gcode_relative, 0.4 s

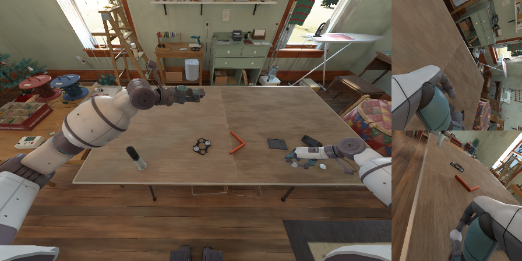R 497 -566 791, 0 0 -100, 50 86 0, 11, tips 25 34 133, 26 77 135, 9 54 85. L 633 -39 1166, -1 -100 1, -71 2 71, 18, tips 24 -31 134, 25 -85 135, 9 -54 93. Base. Head 0 50. Camera 160 0 1492, 64 0 -77, 0 -100 0

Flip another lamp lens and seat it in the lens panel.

T1 G91 G1 X18.5 Y47.0 Z46.2 A8.4 B1.2 C-1.3 S8.3
T2 G91 G1 X45.6 Y-30.5 Z-38.2 A0.0 B0.0 C0.0 S12.8
T2 M100 (thumb) 1.1 -2.6 -2.0
T2 M100 (index) 1.7 5.5 -2.0
T2 M100 (middle) 0.0 0.0 -3.3
